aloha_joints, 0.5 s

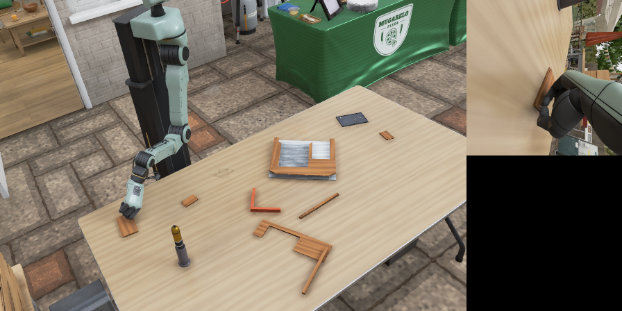R joints 78 10 102 -11 -63 -48, 146 -602 16, -53 -42 -74, 69 -71 -9, 0, tips 22 46 129, 25 65 131, 8 53 81, -14 50 73. Torso joints 559. Base. Camera 1338 -1365 1331, -46 63 -63, 85 52 -10
[1.359, 0.174, 1.773, -0.191, -1.095, -0.836, 0.00, 0.022, 0.046, 0.129, 0.025, 0.065, 0.131, 0.008, 0.053, 0.081, -0.014, 0.050, 0.073, 0.559, 0.000, 0.000, 0.000]

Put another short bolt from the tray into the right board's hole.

[1.318, 0.053, 1.788, -0.324, -0.789, -0.858, 0.00, 0.022, 0.048, 0.128, 0.025, 0.063, 0.130, 0.008, 0.052, 0.082, -0.014, 0.050, 0.072, 0.559, 0.000, 0.000, 0.000]
